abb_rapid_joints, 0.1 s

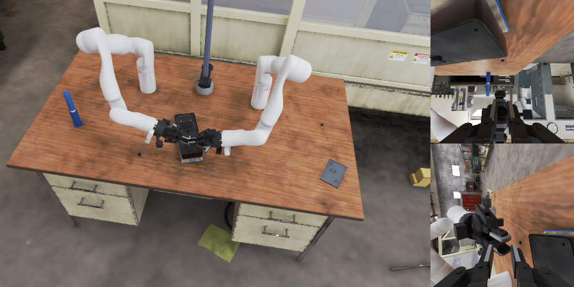R joints -15 53 -28 100 -69 53 53, 534 -17 940, 0 94 -35, 0 -35 -94, 27. L joints -14 54 -23 99 -69 57 -35, 539 31 931, 0 -94 -34, 100 0 0, 15. Camera 1488 197 2151, -62 -4 -79, -14 99 5
T_ROB_R: MoveAbsJ [-14.8,53.5,-27.6,100.4,-68.7,52.8,53.3], vmax, fine, tool0;
T_ROB_R: g_MoveTo 27.2;
T_ROB_L: MoveAbsJ [-13.8,54.0,-23.4,99.4,-69.4,56.5,-35.1], vmax, fine, tool0;
T_ROB_L: g_MoveTo 14.9;

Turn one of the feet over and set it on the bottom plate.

T_ROB_R: MoveAbsJ [-15.2,53.3,-27.5,100.5,-68.3,53.3,53.2], vmax, fine, tool0;
T_ROB_L: MoveAbsJ [-14.2,54.1,-23.3,99.5,-69.2,56.6,-34.6], vmax, fine, tool0;
T_ROB_L: g_MoveTo 8.2;
